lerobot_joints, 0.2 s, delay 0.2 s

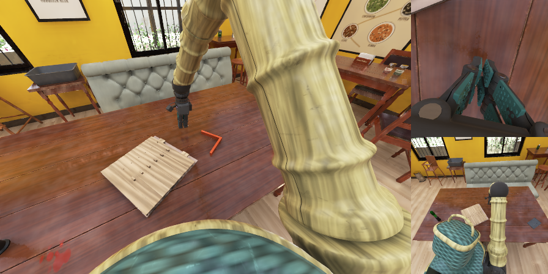R joints 140 -10 12 95 7 -43 91, 768 -11 59, -1 8 -100, 99 16 0, 6. Torso joints 459. Base. Camera 131 -16 552, 71 -14 -69, -20 -98 0
{"j1.pos": 139.7, "j2.pos": -9.7, "j3.pos": 11.8, "j4.pos": 95.4, "j5.pos": 6.6, "j6.pos": -42.9, "j7.pos": 91.3, "grip.pos": 5, "t1.pos": 459.3, "forward.pos": 0.0, "left.pos": 0.0, "turn_left.pos": 0.0}

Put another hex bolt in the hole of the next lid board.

{"j1.pos": 137.9, "j2.pos": 6.3, "j3.pos": 24.3, "j4.pos": 100.9, "j5.pos": 15.7, "j6.pos": -38.7, "j7.pos": 84.0, "grip.pos": 0, "t1.pos": 459.1, "forward.pos": 0.0, "left.pos": 0.0, "turn_left.pos": 0.0}
